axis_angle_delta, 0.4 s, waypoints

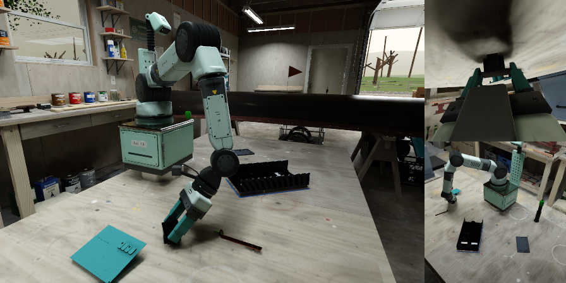R 298 -357 36, -46 -44 -77, 69 -72 0, 63. Camera 613 -800 418, -40 88 -26, 91 42 1

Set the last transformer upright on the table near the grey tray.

position: -0.1 0.0 1.0; gripper: 5.3
